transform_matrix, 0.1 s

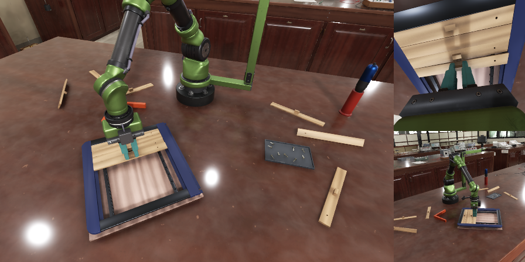R 427 -70 42, -1 2 -100, -65 76 2, 17. Camera 785 231 508, -72 -20 -66, -29 96 2
matrix: -0.760 -0.650 -0.014 0.427 -0.650 0.760 0.017 -0.070 0.000 0.022 -1.000 0.042; gripper: 0.017

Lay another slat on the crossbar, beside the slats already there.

matrix: -0.759 -0.651 -0.002 0.426 -0.651 0.759 0.007 -0.071 -0.003 0.006 -1.000 0.040; gripper: 0.000
